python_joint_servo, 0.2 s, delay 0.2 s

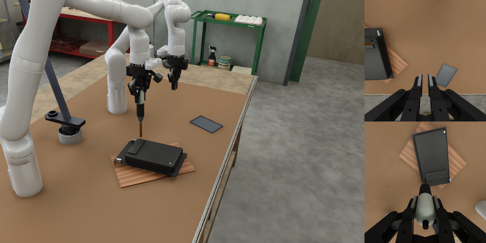R joints 52 23 -3 85 2 73 -63, 335 40 271, 0 -1 -100, -14 -99 1, 30. L joints -44 39 -92 106 40 79 123, 401 259 250, 0 0 -100, 0 100 0, 11. Camera 830 -972 829, -25 82 -51, 94 33 6
right.servo_j([0.903, 0.399, -0.044, 1.476, 0.027, 1.274, -1.095])
right.gripper.move(0.030)
left.servo_j([-0.776, 0.678, -1.597, 1.854, 0.699, 1.372, 2.147])
left.gripper.move(0.011)

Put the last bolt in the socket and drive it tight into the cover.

right.servo_j([0.903, 0.403, -0.044, 1.475, 0.027, 1.271, -1.095])
right.gripper.move(0.021)
left.servo_j([-0.775, 0.680, -1.597, 1.852, 0.699, 1.372, 2.147])
